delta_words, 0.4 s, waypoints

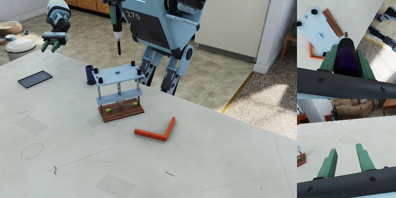R -489 584 1229, -10 15 -98, -99 0 10, 40. L -131 386 1086, -1 100 1, 38 -1 92, 37. Base. Camera 762, -1 58 81, 100 1 0

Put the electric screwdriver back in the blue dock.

R right 0 L left 126 down 56 away 89 ccw 16 close 36 B500500500
